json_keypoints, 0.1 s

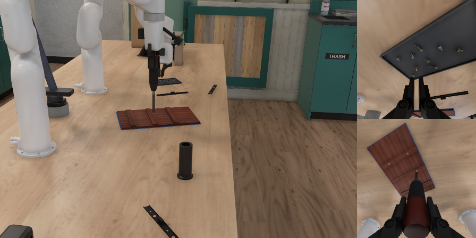R 412 -44 251, -1 1 -100, -14 -99 -1, 34. L 365 510 60, -6 -36 -93, 100 -8 -4, 7. Camera 629 -1479 593, -8 93 -37, 100 9 2
{"right": {"points": [413.4, -45.9, 370.8, 416.2, -17.4, 251.2, 408.7, -71.2, 250.5]}, "left": {"points": [372.3, 553.4, 171.6, 378.2, 509.2, 59.4, 351.0, 511.4, 60.4]}}

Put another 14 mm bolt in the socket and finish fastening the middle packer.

{"right": {"points": [413.5, -46.0, 371.9, 413.8, -34.4, 252.1, 411.1, -54.2, 251.8]}, "left": {"points": [369.8, 544.7, 152.6, 377.2, 500.6, 40.4, 348.6, 502.4, 41.4]}}
